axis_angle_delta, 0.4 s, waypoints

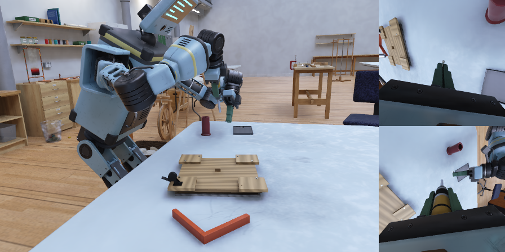R 469 -152 249, -2 54 -84, 1 84 54, 30. L 482 29 97, -1 -55 -84, 14 83 -55, 2. Base. Camera 694 -1209 385, -30 92 -24, 95 30 -4

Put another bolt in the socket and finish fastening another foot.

right position: 0.0 0.0 0.2; rotation: 0.76 -0.64 -0.15 0.1; gripper: 0.0
left position: -0.6 -3.7 1.0; rotation: -0.15 0.59 0.79 42.9; gripper: 0.0
base: 0.0 -0.1 0.0
